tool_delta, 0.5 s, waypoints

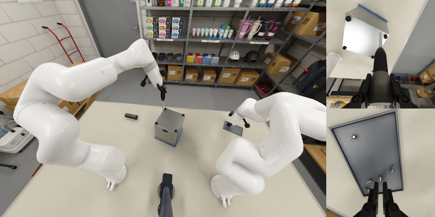R 570 767 541, -7 100 6, -70 0 -71, 8. L -1 404 551, 42 91 1, -3 0 100, 34. Camera 1568, 0 73 68, 100 0 0

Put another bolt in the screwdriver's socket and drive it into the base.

R501499514500504500501 L504500506500500500486
